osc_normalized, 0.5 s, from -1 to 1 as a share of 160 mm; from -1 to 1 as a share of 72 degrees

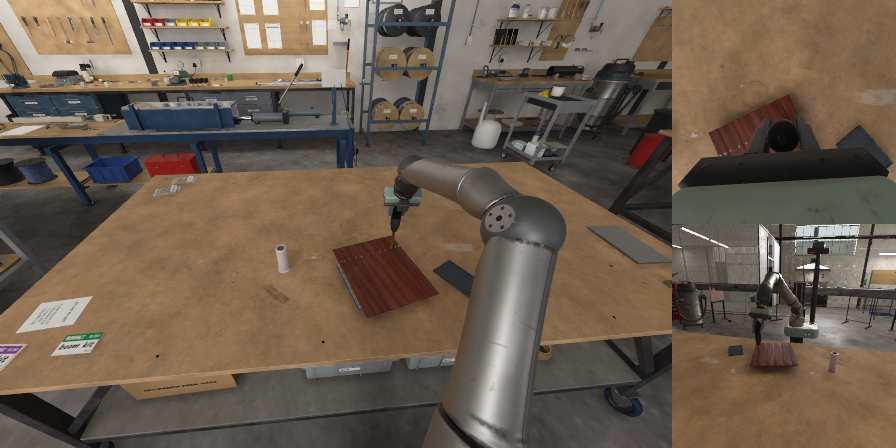R 731 -137 962, 42 -6 -90, -11 -99 1, 33. Base. Camera 19 142 1455, 80 -7 -60, -9 -100 0

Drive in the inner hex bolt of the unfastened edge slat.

[0.010, -0.050, 0.122, 0.000, 0.000, 0.000, 0.98, 0.000, 0.000, 0.000]
